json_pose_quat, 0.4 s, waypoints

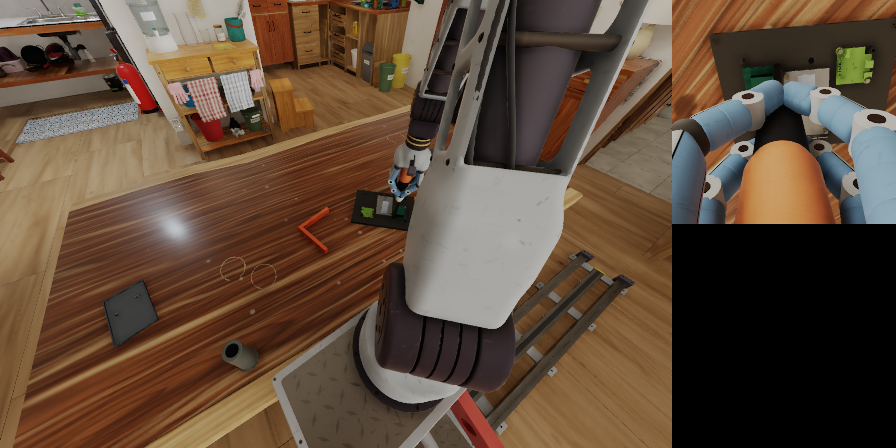R 604 -310 901, 3 2 -100, 75 66 4, 0, tips 20 -6 145, 18 6 146, -18 4 145, -18 -8 146. Base. Head -34 50. Camera 283 147 1356, 53 -36 -77, -56 -83 0
{"arm": {"position": [0.604, -0.310, 0.901], "rotation": [0.009, 0.410, 0.912, 0.017], "gripper": 0.000, "thumb": [0.020, -0.006, 0.145], "index": [0.018, 0.006, 0.146], "middle": [-0.018, 0.004, 0.145], "ring": [-0.018, -0.008, 0.146]}, "base": [0.000, 0.000, 0.000], "head": [-0.595, 0.873]}

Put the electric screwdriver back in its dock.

{"arm": {"position": [0.604, -0.310, 0.898], "rotation": [0.010, 0.410, 0.912, 0.016], "thumb": [0.019, 0.003, 0.141], "index": [0.018, -0.010, 0.138], "middle": [-0.018, -0.010, 0.138], "ring": [-0.018, 0.008, 0.138]}}
